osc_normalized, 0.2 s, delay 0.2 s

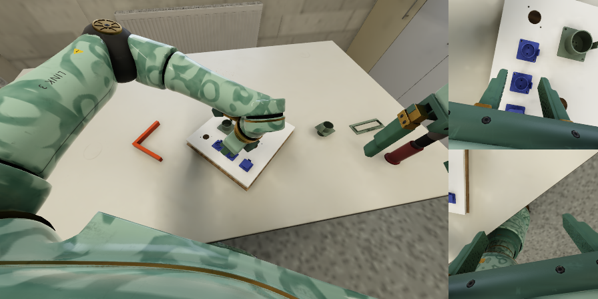R 370 -242 287, 0 0 -100, 0 -100 0, 110. L 444 72 86, 17 35 -92, 90 -43 1, 46. Base. Head 15 58. Camera 169 17 512, 51 14 -85, 26 -97 0

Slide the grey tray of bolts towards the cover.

[0.000, 0.000, 0.000, 0.000, 0.000, 0.000, -1.00, 0.034, 0.248, 0.076, -0.130, 0.063, 0.003, 0.16, 0.000, 0.000, 0.000, 0.000, 0.000]
